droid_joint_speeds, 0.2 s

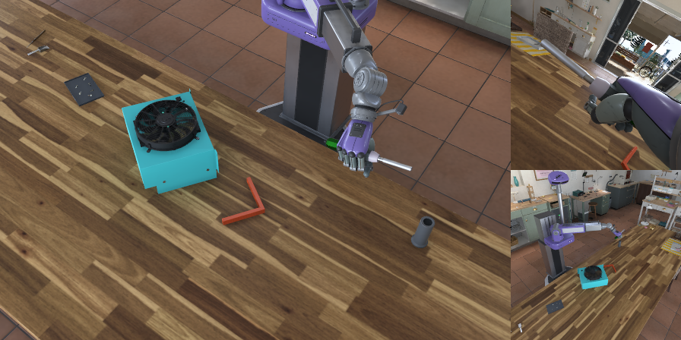R joints -47 94 173 -27 -49 54, 634 560 271, 18 27 -95, 97 10 21, 0, tips 35 63 103, 19 32 75, 6 29 74, -8 26 69, -19 28 64. Torso joints 650. Base. Camera 1497 850 1344, -51 -37 -77, -59 81 0

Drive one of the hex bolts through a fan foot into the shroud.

[0.18, 0.04, -0.044, 0.42, -0.09, 0.28, 1.00, 0.000, 0.000, 0.000, 0.000, 0.000, 0.000, 0.000, 0.000, 0.000, 0.000, 0.000, 0.000, 0.000, 0.000, 0.000, 0.000, 0.000, 0.000, 0.00]
